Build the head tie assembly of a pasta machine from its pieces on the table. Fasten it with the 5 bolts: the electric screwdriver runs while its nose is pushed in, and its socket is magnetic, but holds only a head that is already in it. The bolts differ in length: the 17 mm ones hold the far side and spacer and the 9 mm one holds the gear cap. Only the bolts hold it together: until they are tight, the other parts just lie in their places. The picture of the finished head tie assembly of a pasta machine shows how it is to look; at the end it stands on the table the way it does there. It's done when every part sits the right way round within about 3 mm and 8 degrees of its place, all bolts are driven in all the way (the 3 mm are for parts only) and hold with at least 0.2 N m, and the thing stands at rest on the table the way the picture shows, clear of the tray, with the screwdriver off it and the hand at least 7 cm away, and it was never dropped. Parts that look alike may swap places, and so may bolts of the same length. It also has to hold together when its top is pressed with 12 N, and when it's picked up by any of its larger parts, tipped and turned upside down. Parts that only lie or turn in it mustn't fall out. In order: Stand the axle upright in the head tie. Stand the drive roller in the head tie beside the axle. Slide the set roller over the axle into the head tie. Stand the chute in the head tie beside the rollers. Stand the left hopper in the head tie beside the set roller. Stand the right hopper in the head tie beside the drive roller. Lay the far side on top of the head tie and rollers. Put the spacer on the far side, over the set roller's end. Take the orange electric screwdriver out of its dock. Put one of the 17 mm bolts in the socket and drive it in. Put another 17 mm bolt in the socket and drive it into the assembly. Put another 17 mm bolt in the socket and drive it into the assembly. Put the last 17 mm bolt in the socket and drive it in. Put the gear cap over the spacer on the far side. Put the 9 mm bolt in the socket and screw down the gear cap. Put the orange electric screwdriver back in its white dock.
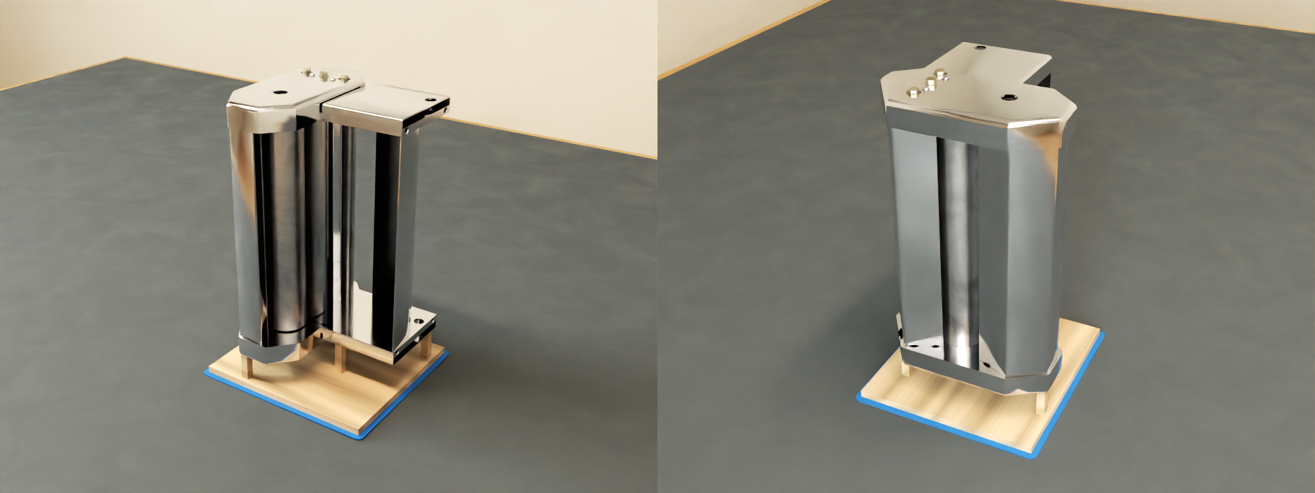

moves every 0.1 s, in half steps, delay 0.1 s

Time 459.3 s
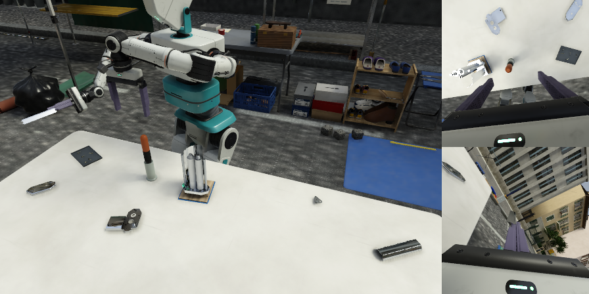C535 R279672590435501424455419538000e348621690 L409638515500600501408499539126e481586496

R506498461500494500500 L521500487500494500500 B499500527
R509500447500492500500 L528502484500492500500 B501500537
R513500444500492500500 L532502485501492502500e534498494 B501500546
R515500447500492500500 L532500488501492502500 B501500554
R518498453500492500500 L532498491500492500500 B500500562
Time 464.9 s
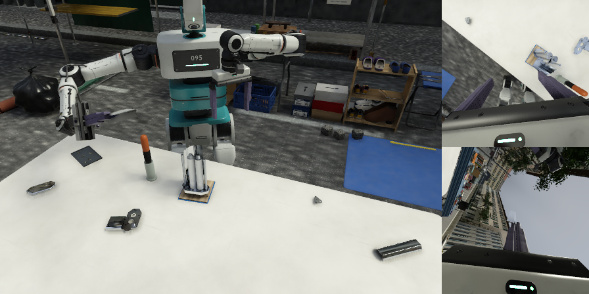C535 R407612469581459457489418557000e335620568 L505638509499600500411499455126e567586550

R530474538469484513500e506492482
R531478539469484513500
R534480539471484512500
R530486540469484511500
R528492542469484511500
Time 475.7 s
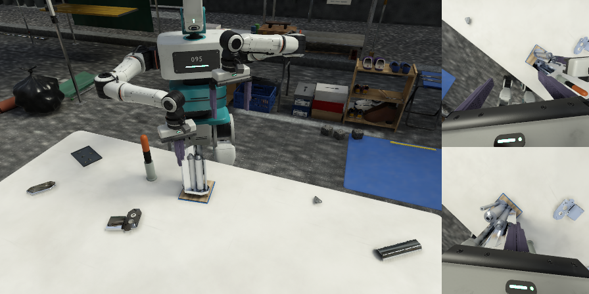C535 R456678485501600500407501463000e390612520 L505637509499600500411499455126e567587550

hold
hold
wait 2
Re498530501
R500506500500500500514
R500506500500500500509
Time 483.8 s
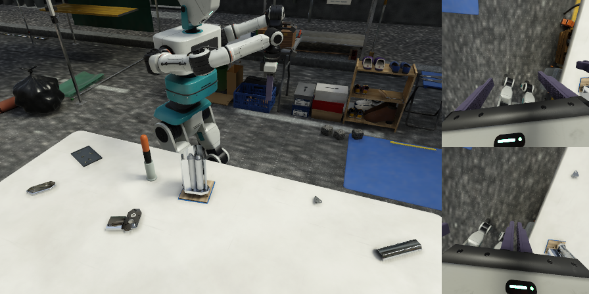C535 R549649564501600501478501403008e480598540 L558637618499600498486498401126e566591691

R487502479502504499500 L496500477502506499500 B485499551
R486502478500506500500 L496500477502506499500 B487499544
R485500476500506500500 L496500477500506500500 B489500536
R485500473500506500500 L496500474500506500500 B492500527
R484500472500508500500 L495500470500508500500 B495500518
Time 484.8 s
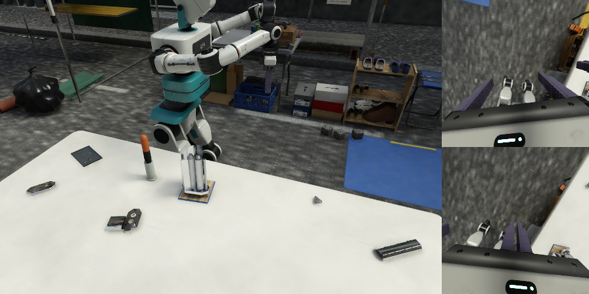C535 R550648578501600501488501401008e487599541 L553637633500600499496499400126e547588706

R502502496 L503502497 B538500500
B546500500
B553500500
B558500500
B562500500
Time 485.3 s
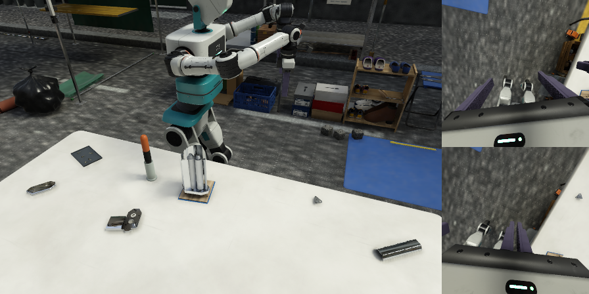C535 R570649568502600501487501401008e507599531 L574637623500600499495499400126e568588697

B565500499
L500500497 B566500499
L500500500 B566500500
B565500500
B562500500
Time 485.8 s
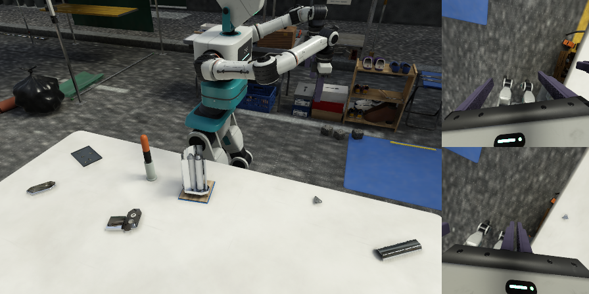C535 R604649554501600501487501401008e540599517 L608637609500600499495499400126e602588683

R498500501 B557500500
B551500500
B545500500
B537500500
B528500500
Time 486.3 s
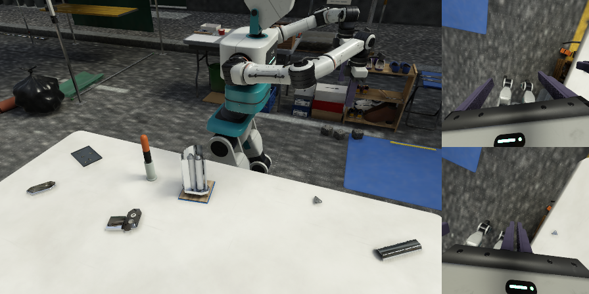C535 R632649543501600501487501401008e569599506 L636638598500600499495499400126e630588671

B519500500
B510500500
R497498500 L499500498 B503500498
R496498495500502500500 L498500494500502500500 B501500493
R492500488500504500500 L495500488500504500500 B502500486
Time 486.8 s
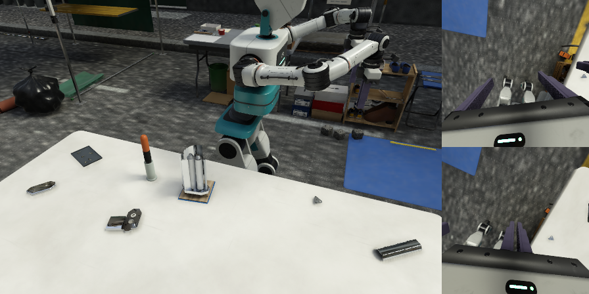C535 R641649539501600501487501401008e577599502 L645638594500600499495499400126e639588667

R489502481500504500500 L497500481500504500500 B505500480
R486502478500506500500 L497500479500504500500 B507500474
R486500481500506500500 L497500479500506500500 B508499467
R484500482500506500500 L494500478500506500500 B509499461
R481500482501506502500 L492500478500506500500 B511500455
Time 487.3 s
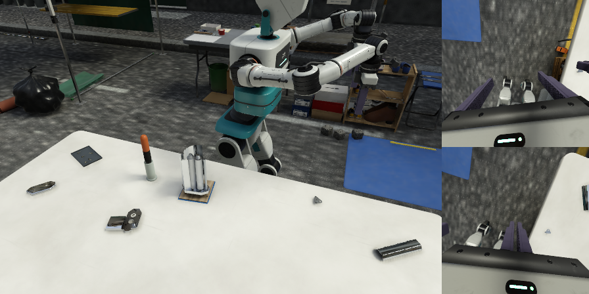C535 R633649524501600500474501404008e566599494 L644638579499600499482499402126e646588652

R483500483501504502500 L493500480500506500500 B512500450
R485500486500504500500 L496500483500504500500 B513499445
R483500486500506500500 L491500484500504500500 B514499440
R483500486 L490500485499504498500 B515499436
R485500489500504500500 L493500485499504498500 B516499432
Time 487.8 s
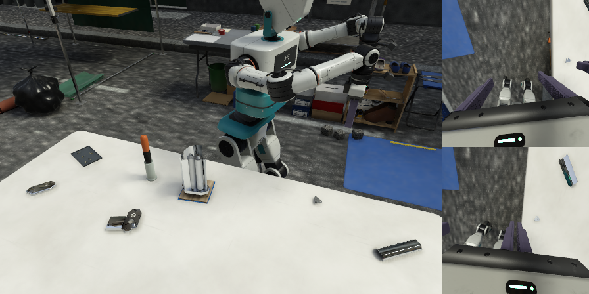C535 R614649499501600501450501413008e542600483 L638637548499600500458499409126e655588620

R486500493500504500500 L492500488500504500500 B517499428
R486500493500504500500 L491500489500504500500 B518499425
R488500495 L492500491 B518499423
R489500496500502500500 L493500492500502500500 B518499420
R489500496 L493500495500502500500 B519498419
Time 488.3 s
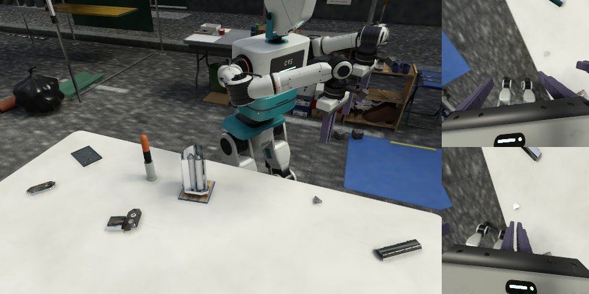C535 R583649474502600500426501433008e510600480 L621638514499600500432499427126e658588577

R490500498501502502500 L492500497 B520498418
R494500500 L495500497498502501500 B520499418
L499500498 B519499418
B519498418
B519498419
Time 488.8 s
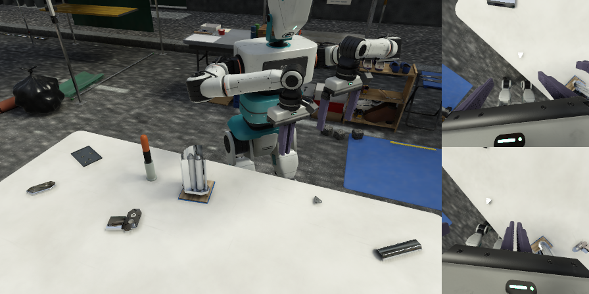C535 R544649459501600500408501461008e477600488 L593638484498600500411498454126e649588533

R500500497 L500500500 B518499421
R506500498 L504500502499498498500 B517499424
R508500501498498501500 L508500503 B517499426
R510500499 L510500502500498500500 B517499429
R510500496500498500500 L510500499 B516499433
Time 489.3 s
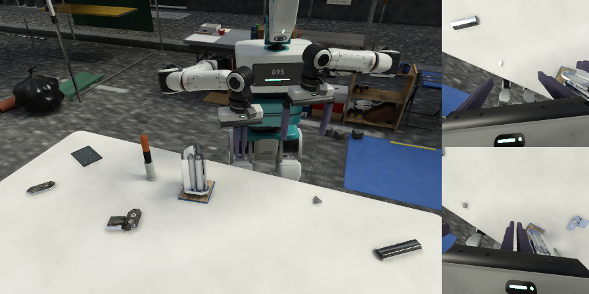C535 R507649457501600499401501490008e451600505 L561637466499600500402499482126e629588496

R513500494500496500500 L511500501500496500500 B515499438
R513500494500496500500 L514500501 B514499442
R515500493500496500500 L516500500500496500500 B512499446
R516500491500496500500 L514500498500496500500 B511500452
R518498490500496500500 L517498498500496500500 B510500458
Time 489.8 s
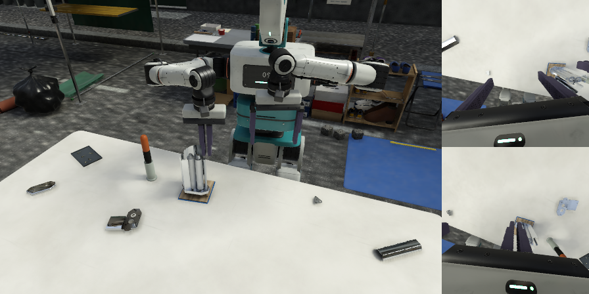C535 R481649461501600499401501510008e438600520 L536638459499600500400499503126e608588472

R521498487500496500500 L521498497500496500500 B509500463
R518500487500496500500 L520500496500494500500 B507500469
R518500487500494500500 L519500497500494500500 B505500476
R519500486500494500500 L521500497500494500500 B504500483
R522500486500494500500 L523500496501494502500 B503500489
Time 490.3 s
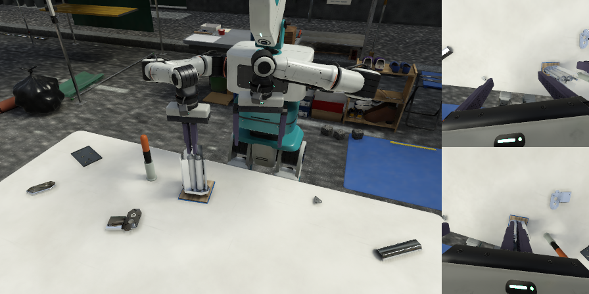C535 R470649464501600499402501519008e434600527 L525638456499600500401499511126e598589461

R521500484500494500500 L522500494501494502500
R519500486500494500500 L520500496500496500500
R516500488 L517500498500496500500
R510500494498498501500 L510500499
R503500497
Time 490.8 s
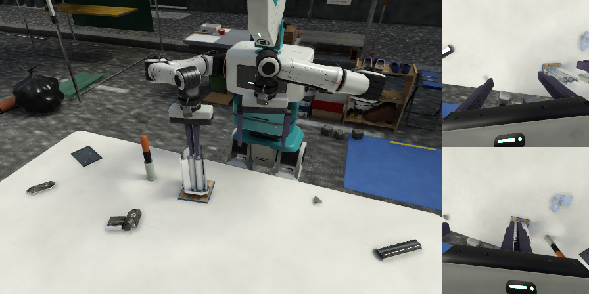C535 R473649461501600500401501516008e438599524 L528637455499600501400498508126e602589459

L500500500
hold
hold
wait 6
L510504496500494500494
L531516489500480500500
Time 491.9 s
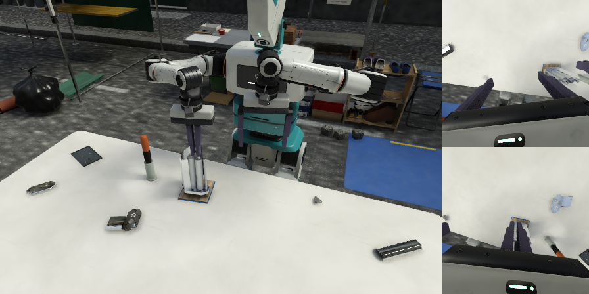C535 R474649460501600499401501516008e438599524 L529638455499600501400499507126e602589459

L547524483500468500500
L551526482500464500500
L548524482500464500500
L547522483502464499500
L547520483502464499500
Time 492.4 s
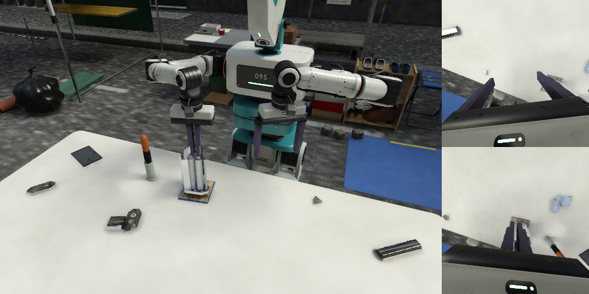C535 R474649460501600499401501516008e438599524 L542644451498600500403498476120e614593459

L548520482500464500500
L548520482499464498500
L547520483500464497500
L544518483502464499500
L544518483500464500500e539504514
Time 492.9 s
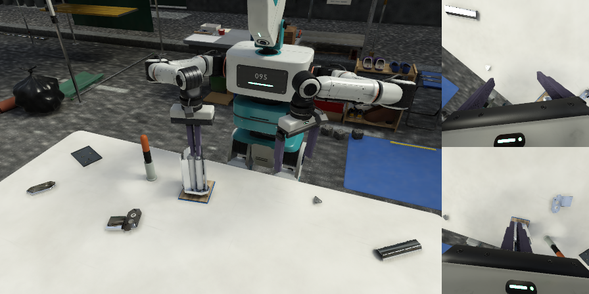C535 R474649460501600499401501516008e438599524 L555650446499600500417499444120e626597461

L544518483500462500500
L542516482500464500500
L541518483499464498500
L539518484500464497500
L538518483502464499500
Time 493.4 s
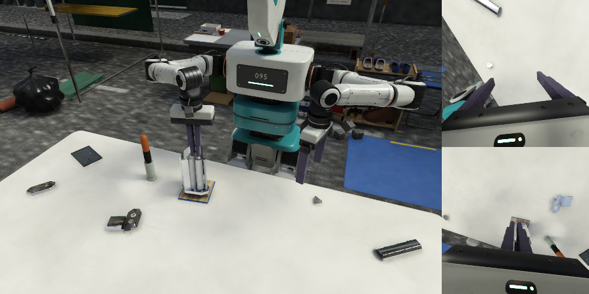C535 R474649460501600499401501516008e438599524 L567655442499600500442499418120e636599465

L541518483500464500500
L542518485500464500500
L539514484500464500500
L537512484499462498500
L538514486499464498500
